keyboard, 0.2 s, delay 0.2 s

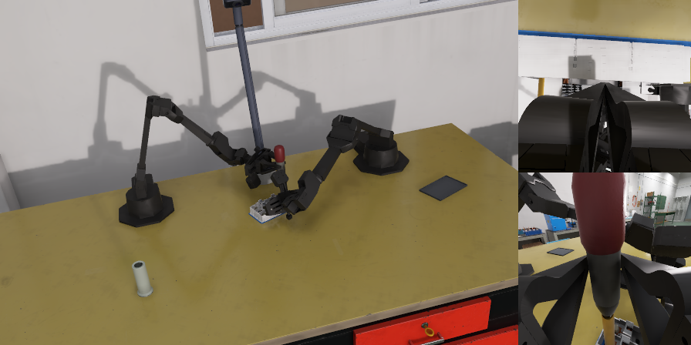R -19 929 1698, 88 0 -48, -48 -1 -88, 31. L -64 1056 1653, -51 46 73, -82 -1 -57, 0. Camera 1095, -5 49 87, 99 10 0

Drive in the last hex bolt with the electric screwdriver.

R> r3 x10
